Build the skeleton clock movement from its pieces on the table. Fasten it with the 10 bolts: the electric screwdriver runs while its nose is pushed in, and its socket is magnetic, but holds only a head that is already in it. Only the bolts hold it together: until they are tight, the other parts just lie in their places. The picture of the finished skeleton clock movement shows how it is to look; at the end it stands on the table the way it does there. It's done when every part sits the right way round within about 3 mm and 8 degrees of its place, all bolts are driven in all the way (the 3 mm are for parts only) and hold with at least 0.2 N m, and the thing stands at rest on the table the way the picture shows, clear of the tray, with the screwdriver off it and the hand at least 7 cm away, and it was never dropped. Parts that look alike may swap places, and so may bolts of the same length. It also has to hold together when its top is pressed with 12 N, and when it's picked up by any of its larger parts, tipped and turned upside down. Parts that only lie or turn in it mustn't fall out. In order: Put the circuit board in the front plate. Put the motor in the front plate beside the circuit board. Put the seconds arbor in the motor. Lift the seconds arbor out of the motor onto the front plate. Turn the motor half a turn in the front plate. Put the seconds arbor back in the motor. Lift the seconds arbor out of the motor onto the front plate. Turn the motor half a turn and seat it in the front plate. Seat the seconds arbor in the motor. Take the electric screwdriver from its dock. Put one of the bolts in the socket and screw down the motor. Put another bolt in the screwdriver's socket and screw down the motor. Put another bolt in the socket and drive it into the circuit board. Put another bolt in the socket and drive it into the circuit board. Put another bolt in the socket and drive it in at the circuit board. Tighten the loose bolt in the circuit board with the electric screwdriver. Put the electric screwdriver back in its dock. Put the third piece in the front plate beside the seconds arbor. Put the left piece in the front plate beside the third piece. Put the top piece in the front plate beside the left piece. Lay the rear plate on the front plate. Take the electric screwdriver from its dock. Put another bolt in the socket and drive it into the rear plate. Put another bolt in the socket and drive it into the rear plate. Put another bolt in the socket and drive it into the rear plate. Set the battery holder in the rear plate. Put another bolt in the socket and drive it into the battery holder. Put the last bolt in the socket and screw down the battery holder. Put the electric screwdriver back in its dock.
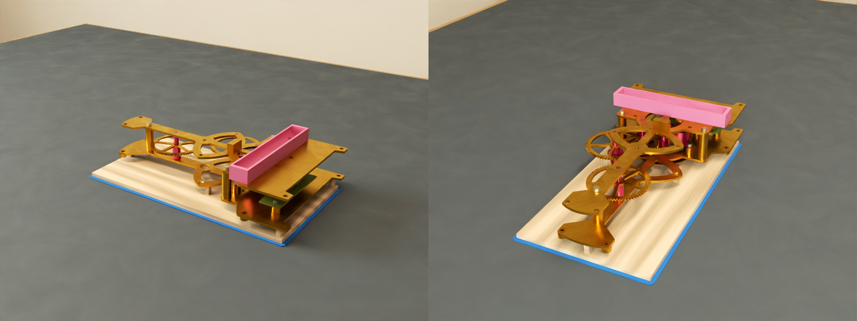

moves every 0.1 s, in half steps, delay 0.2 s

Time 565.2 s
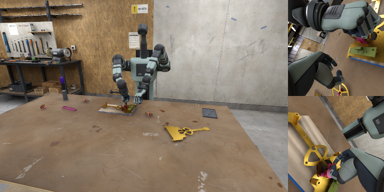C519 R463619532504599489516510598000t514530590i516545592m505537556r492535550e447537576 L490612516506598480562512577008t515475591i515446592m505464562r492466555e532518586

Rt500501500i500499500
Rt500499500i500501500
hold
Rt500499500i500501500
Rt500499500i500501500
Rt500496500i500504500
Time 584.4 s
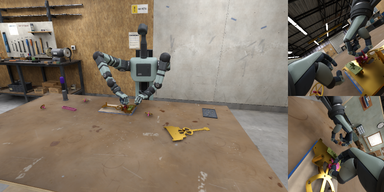C519 R462619531507599486588487453000t515530590i516545592m505537555r492535550e403532594 L484616526450576458527560576008t515475591i515446592m505464562r492466555e543534575

R503496500509500503500
R504496499509500503500
R503496500507500501500
R500496500507500501500
R500498500507500501500
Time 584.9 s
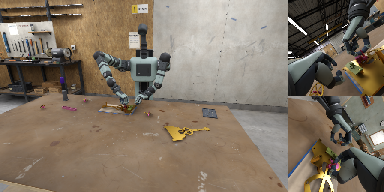C519 R463618531506600494588492453000t515530591i516545592m505537555r492535550e405531592 L484616526450576458527560576008t515475591i515446592m505464562r492466555e543534575

R503498500506500503500
R501498501504500501500
R501498501t501504498
hold
hold
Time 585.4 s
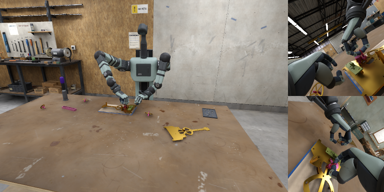C519 R462618530505600498588495452000t515530591i516545592m505537555r492535550e406531591 L484616526450576458527560576008t515475591i515446592m505464562r492466555e543534575

hold
hold
hold
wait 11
R501498504497500500500
R501500504493500502500
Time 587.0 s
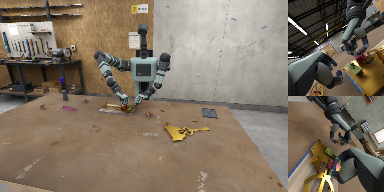C519 R462618530505600498588495452000t515530590i516545592m505537555r492535550e406531591 L484616526450576458527560576008t515475591i515446592m505464562r492466555e543534575

R501502504492500503500
hold
R501500501
hold
hold
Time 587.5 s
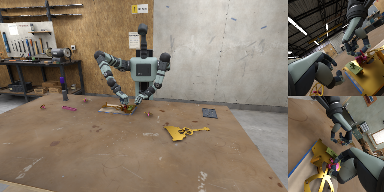C519 R462619531504600494588494453000t515530590i516545592m505537555r492535550e406531592 L484616526450576458527560576008t515475591i515446592m505464562r492466555e543534575

hold
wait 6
R501500501
hold
hold
hold
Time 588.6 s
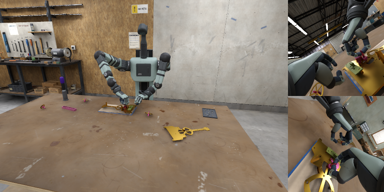C519 R463619531504600494588494453000t515530590i516545592m505537555r492535550e406531592 L484616526450576458527560576008t515475591i515446592m505464562r492466555e543534575

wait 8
R501500501
hold
hold
hold
hold
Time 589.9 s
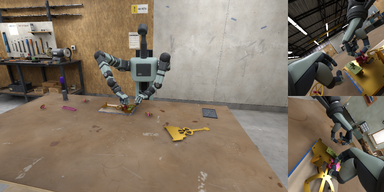C519 R463619531504600494588494453000t515530590i516545592m505537555r492535550e406531591 L484616526450576458527560576008t515475591i515446592m505464562r492466555e543534575

hold
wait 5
R503496503
hold
R501496501
R500498503500492500500
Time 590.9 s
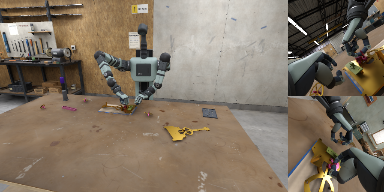C519 R463619531504600494588494453000t515530590i516545592m505537555r492535550e406531592 L484616526450576458527560576008t515475591i515446592m505464562r492466555e543534575

R500498503499484501500
R501500501499486501500
R501502501
R500502503501498501500
hold
